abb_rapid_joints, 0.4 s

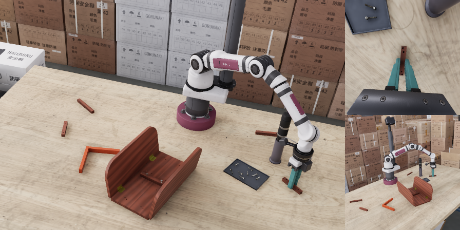R joints -56 62 64 -17 63 -13, 292 431 16, -1 0 -100, -79 62 1, 12. Camera 1606 226 1195, -79 -16 -59, -25 97 7
MoveAbsJ [-55.7,62.5,64.3,-16.7,62.8,-13.3], vmax, fine, tool0;
g_MoveTo 12.1;

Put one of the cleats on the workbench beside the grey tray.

MoveAbsJ [-55.7,62.6,64.1,-16.7,62.8,-13.3], vmax, fine, tool0;
g_MoveTo 44.1;
